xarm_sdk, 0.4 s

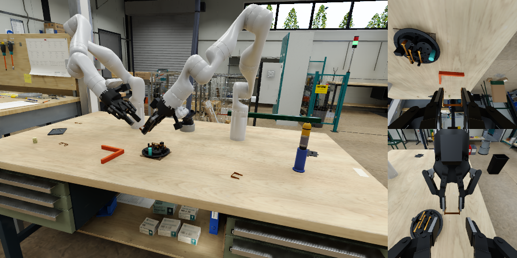R 534 -77 194, 0 76 -65, 100 0 0, 50. L 533 -5 163, 0 -65 -76, 100 0 0, 34. Camera 1278 377 410, -93 -24 -29, -26 96 3
right.set_servo_cartesian([533.6, -76.5, 194.2, -179.8, -49.4, 89.8])
right.set_gripper_position(494)
left.set_servo_cartesian([532.8, -5.5, 162.9, 179.7, 40.6, 89.9])
left.set_gripper_position(340)

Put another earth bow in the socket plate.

right.set_servo_cartesian([533.4, -54.5, 177.7, -179.9, -47.6, 89.9])
left.set_servo_cartesian([532.9, -5.5, 163.0, 179.7, 40.6, 89.9])
left.set_gripper_position(0)
